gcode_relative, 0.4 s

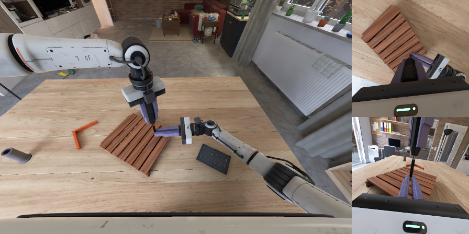R 461 91 83, -3 99 -11, 100 3 0, 9. L 461 102 195, 0 0 -100, 57 -82 0, 29. Base. Head 0 50. Camera 147 0 577, 64 0 -77, 0 -100 0

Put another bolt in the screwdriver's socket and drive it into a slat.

T1 G91 G1 X-0.1 Y-18.9 Z5.0 A0.0 B0.0 C0.0 S4.5
T2 G91 G1 X0.0 Y0.0 Z0.0 A0.0 B0.0 C0.0 S0.0
